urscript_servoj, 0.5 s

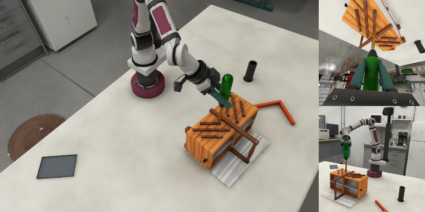R joints 29 14 103 32 62 -106, 452 -83 294, 55 37 -75, -56 83 0, 33. Camera 645 -603 921, -44 45 -78, 77 64 -6
servoj([0.5000, 0.2370, 1.8021, 0.5579, 1.0739, -1.8487])
rq_move(151)

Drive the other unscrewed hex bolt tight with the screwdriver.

servoj([0.5812, 0.1418, 1.8930, 0.5477, 1.0808, -1.8565])
rq_move(255)
